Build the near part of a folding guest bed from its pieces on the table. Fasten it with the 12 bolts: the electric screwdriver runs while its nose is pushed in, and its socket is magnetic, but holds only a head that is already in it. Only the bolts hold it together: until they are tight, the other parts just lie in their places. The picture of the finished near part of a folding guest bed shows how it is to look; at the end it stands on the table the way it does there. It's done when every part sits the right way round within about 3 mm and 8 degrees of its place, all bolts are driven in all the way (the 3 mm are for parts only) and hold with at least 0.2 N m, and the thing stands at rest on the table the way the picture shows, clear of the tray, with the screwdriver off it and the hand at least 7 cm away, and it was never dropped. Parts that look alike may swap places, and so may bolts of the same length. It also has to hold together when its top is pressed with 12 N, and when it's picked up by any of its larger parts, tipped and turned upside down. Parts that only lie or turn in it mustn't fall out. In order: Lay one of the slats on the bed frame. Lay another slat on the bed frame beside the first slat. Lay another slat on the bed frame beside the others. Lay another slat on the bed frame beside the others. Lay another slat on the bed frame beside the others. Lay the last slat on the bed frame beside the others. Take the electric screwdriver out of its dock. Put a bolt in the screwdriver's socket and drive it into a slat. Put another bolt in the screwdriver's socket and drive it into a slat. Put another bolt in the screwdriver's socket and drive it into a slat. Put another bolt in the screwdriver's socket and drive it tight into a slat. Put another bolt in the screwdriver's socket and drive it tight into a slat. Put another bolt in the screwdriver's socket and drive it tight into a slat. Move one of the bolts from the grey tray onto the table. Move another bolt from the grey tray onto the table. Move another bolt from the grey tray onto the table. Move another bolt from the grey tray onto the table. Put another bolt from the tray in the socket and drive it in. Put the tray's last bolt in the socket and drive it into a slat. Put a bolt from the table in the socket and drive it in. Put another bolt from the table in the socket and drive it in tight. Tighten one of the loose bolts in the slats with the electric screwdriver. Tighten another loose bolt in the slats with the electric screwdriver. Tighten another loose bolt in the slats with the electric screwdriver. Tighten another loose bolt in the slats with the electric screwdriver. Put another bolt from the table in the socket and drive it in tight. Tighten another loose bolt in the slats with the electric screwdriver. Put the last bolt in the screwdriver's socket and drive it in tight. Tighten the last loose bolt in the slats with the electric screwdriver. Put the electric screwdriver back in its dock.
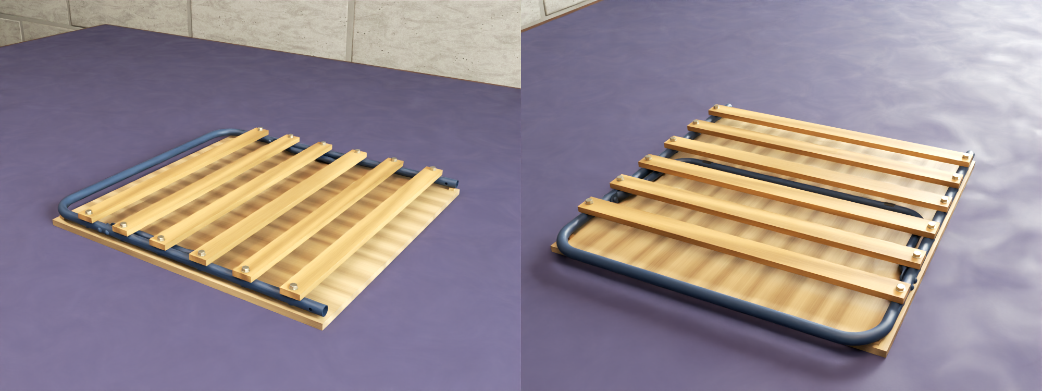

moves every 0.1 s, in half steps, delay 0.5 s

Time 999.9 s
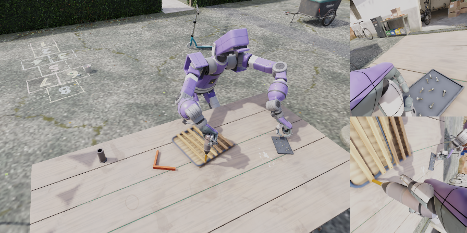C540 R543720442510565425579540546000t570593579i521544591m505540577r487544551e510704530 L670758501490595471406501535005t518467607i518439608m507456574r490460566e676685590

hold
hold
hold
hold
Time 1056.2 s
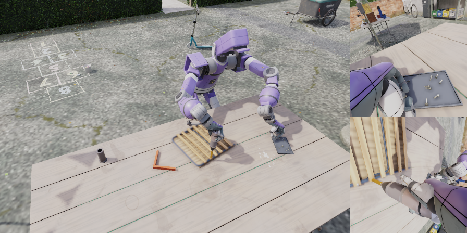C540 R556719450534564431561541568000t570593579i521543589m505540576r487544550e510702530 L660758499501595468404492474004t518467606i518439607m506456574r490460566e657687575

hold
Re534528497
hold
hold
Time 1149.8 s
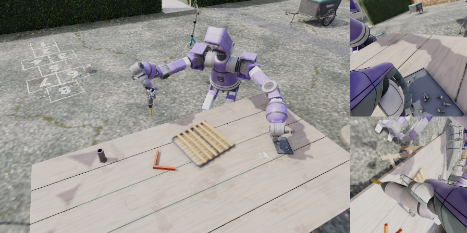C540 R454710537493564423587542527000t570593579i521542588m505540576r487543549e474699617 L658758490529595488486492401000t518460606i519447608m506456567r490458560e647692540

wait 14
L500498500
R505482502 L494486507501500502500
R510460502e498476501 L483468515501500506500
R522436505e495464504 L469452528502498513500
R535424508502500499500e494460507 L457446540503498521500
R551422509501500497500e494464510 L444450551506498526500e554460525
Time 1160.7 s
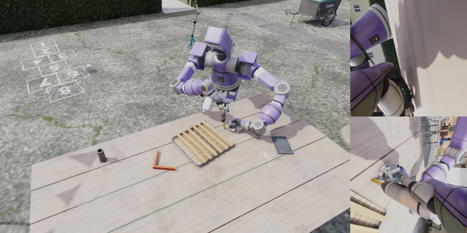C540 R573726518507563422595519524000t570593579i521541588m505539575r487543549e501719595 L587764530411545498502500400000t518460606i519447607m506456568r490459560e671702551

hold
hold
hold
hold
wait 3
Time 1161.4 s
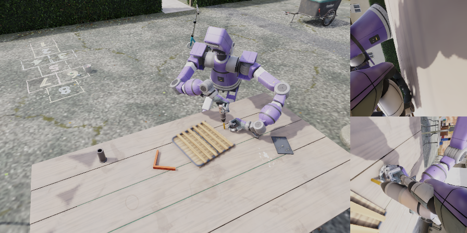C540 R573726518507563422595519524000t570593579i521541588m505539575r487543549e501719595 L587764529411545498502500400000t518460606i519447607m506456568r490459560e671702551

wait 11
R501496502
R501490502
R503480501
R504472500
R510470498
R515472495
R522474494
R522478494
R519484498
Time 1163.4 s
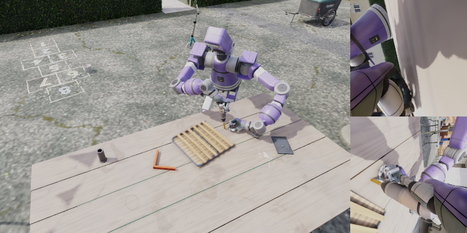C540 R574724518507563422595519524000t570593579i521541588m505539575r487543549e501717594 L587764529411545498502500400000t518460606i519447607m506456568r490459560e671702551

R511492499
R504496500
hold
hold
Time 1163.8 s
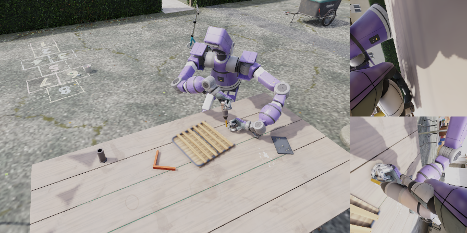C540 R577718516507563422595519524000t570593579i521541588m505539575r487543549e504713591 L587764529411545498502500400000t518460606i519447607m506456568r490459560e671702551

hold
hold
hold
hold
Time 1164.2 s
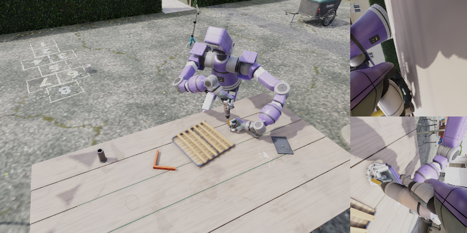C540 R579717516507563422595519524000t570593579i521541588m505539575r487543549e506713590 L587764529411545498502500400000t518460606i519447607m506456568r490459560e671702551

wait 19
R499500503
R500506504 L500502500
R501512506
R502514508 L500504500
R502514508
R500512504
R499510503
R501506502 L501502502
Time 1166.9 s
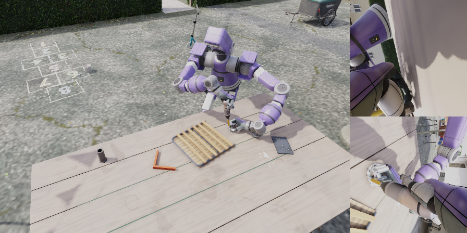C540 R579719517507563422595519524000t570593579i521541588m505539575r487543549e505714590 L587764529411545498502500400000t518460606i519447607m506456568r490459560e671702551

hold
R502500499
R500500500
R500502500
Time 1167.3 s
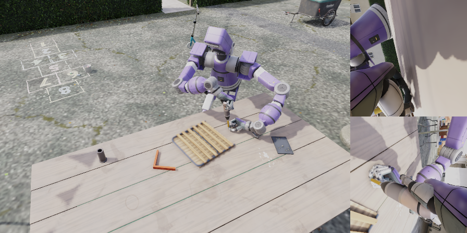C540 R579722518507563422595519524000t570593579i521541588m505539575r487543549e505716591 L587764529411545498502500400000t518460606i519447607m506456568r490459560e671702551

hold
R503502501
hold
hold
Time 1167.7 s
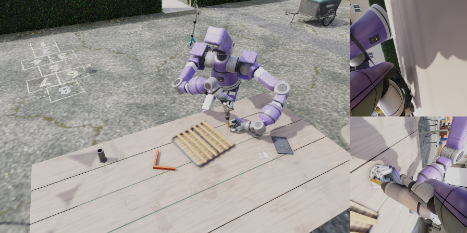C540 R579722518507563422595519524000t570593579i521541588m505539575r487543549e505716592 L587764529411545498503500400000t518460606i519447607m506456568r490459560e671702551

R500500500
hold
hold
hold
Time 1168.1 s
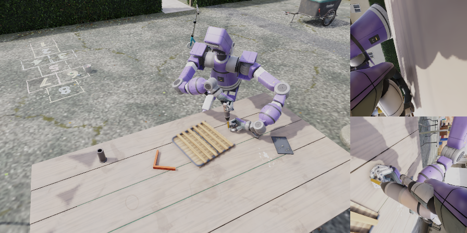C540 R580723518507563422595519524000t570593579i521541588m505539575r487543549e505717592 L587764529411545498503500400000t518460606i519447607m506456568r490459560e671702551

hold
hold
Lt502495498i501504498m500500499r500499499
Lm500500497r500499498
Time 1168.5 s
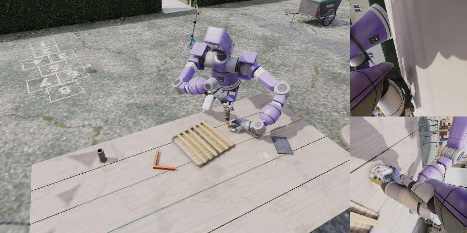C540 R580723518507563423595519524000t570593579i521541588m505539575r487543549e505717592 L587764529411545498503500400000t518460606i519447607m506456568r490459560e671702551

Lr500499497
Lm500500497
R500500500 Lm500499498r500499498
Li500505497m500499498
hold
R500502500
R502504499
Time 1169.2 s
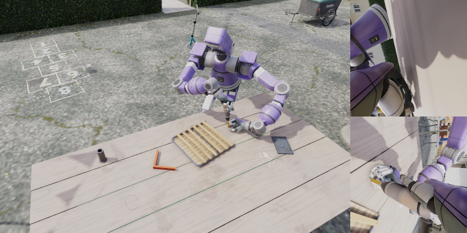C540 R580723518507563423595519524000t570593579i521541588m505539575r487543549e505717592 L587764530411545498503500400000t518460606i519447607m506456565r490458558e671702551

R502506499m500501493
R502506499
R502506499
R502508499
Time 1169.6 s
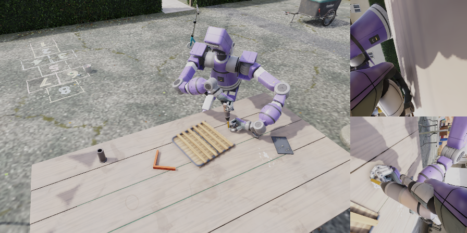C540 R580723518507563423595519524000t570593579i521541588m505539575r487543549e505717592 L587764530411545498503500400000t518460606i519447607m507455563r490457556e671702551

hold
Ri500497494
hold
hold
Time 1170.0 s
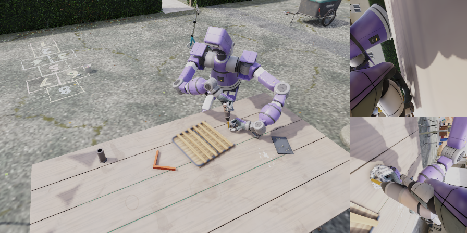C540 R580724518507563423595519525000t570593579i521541588m505539575r487543548e505717592 L587764530411545498503500400000t518460606i519447607m507455563r490457556e671702551

Ri500498493
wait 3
R499500498
R497498499
R498494501
R498492501
R498486501
R496482500
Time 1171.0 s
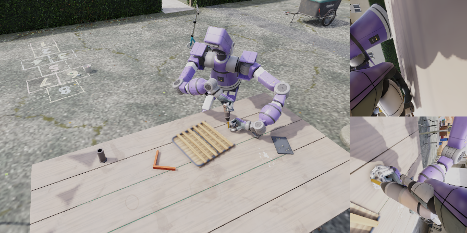C540 R580724518508563423595519525000t570593579i521541588m505539575r487543548e505717592 L587764530411545498503500400000t518460606i519447607m507455563r490457556e671702551

R496478500
R496476497 L500504500
R497476493 Lt500497499i501503499m500500501
R497480488 Lt500496498i501504498
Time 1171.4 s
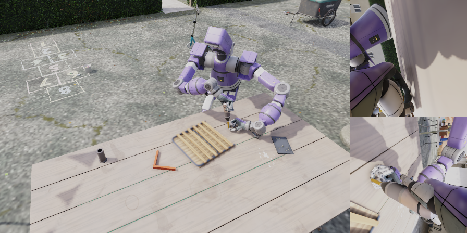C540 R580723518507563423595519524000t570593579i521541588m505539575r487543548e505717592 L587764530411545498502500400000t518460606i519447607m507455563r490457556e671702551

R498486492
R501494497
Lm500500499
hold
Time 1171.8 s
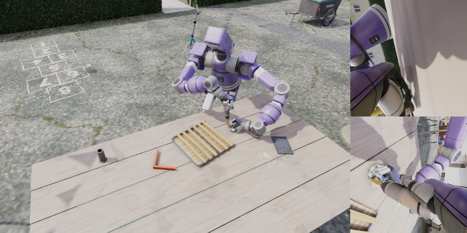C540 R579719517507563422595519524000t570593579i521541588m505539575r487543548e505714591 L587764529411545498502500400000t518459606i519447607m507455563r490457556e671702551

hold
hold
R500498500
hold
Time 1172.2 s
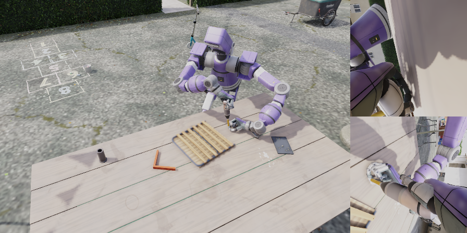C540 R579717516507563422595519524000t570593579i521541588m505539575r487543548e506713590 L587764530411545498502500400000t518459606i519448607m507455563r490457556e671702551

hold
hold
hold
hold
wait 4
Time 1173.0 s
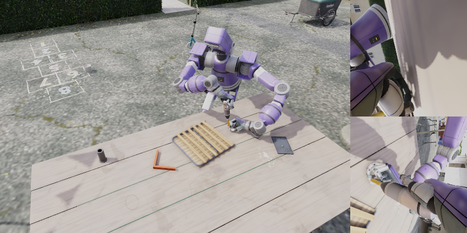C540 R579717516507563422595519524000t570593579i521541588m505539575r487543548e506713590 L587764530411545498502500400000t518459606i519448607m507455563r490457556e671702551

hold
hold
hold
hold
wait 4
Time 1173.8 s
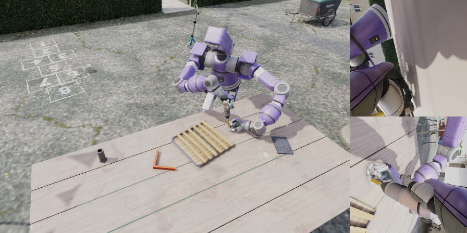C540 R579717516507563422595519524000t570593579i521541588m505539575r487543548e506713590 L587764530411545498502500400000t518459606i519448607m507455563r490457556e671702551

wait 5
Lr500500499
R492492502 L507498501t500497498i500503498m500500501r500501501
R482484504503500501500 L517488503t500499499i500501499m500501505r500502505
R469472506 L528472502500498500500t500506500i499494500m500501509r500502508
R461462505 L534460502499498498500t500502501i500498501m500501505r500500507
R449456500501502502500 L538450500500492496500t500507501i499493501m500500502r500501505
R441454493503502505500 L539440497503486492500t500505501m500500502
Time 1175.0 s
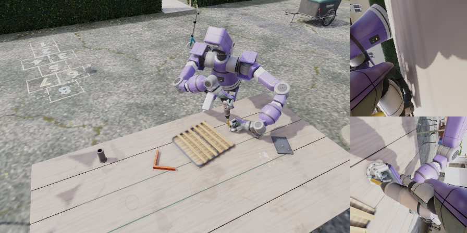C540 R578717516507563422595519524000t570593579i521541588m505539575r487543548e505713590 L587764530411545498502500400000t518459606i519448607m507455563r490457556e671701551

R426460484503504507500 L543436493504474485500
R416466478503504507500 L545438487505462478500
R410480474502504508500 L546450485509454473500m500500502
R407486473502506510500 L550460483512450470500
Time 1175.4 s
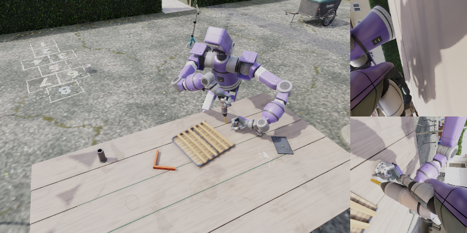C540 R572711517507563423595520524000t570593579i521541588m505539575r487543548e501709591 L593758530411546496504500400000t518462606i519444608m507456570r490459564e678698556

R403494473502506510500 L550472480515446471500m500500502
R405496472502506510500 L551480478518446472500
R402502471501506511500 L551488478521446474500
R404504470501506511500 L551492476524446475500
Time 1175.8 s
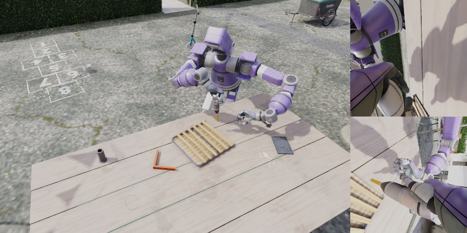C540 R555704513502564423595524522000t570593579i521541587m505539575r487543548e496703593 L603746527421558479526500404004t518467607i518439608m507457572r490460566e690693568

R405510472502506510500 L551496478525446477500
R407512473502506510500 L551496476526446481500
R410520474502504510500 L552498475530444484500
R420530476502504510500 L552502475531444485500
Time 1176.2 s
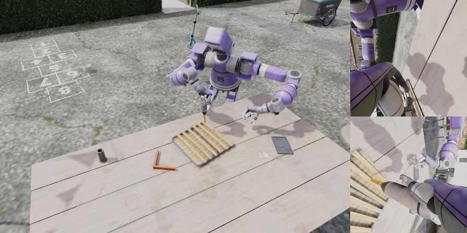C540 R534703507495565424593530519000t570593579i521541587m505539575r487543548e493699595 L614741522448575460561501421004t518467607i518439608m507457574r490460566e696692578

R438534481502504508500 L552506475532446489500
R452536487501504506500 L555506472532446493500
R473526495 L553508472531446496500
R490510498 L553510472532448498500
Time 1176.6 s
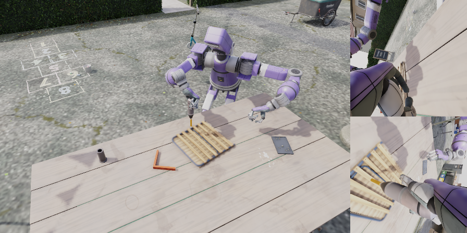C540 R514706501487564425592537516000t570593579i521541587m505539575r487543548e492695595 L626740516477589461587501451004t518467607i518439608m507457574r490460566e698692581

L557512471534446502500
L559516470533446504500
L560522472530446508500
L560526472529446510500
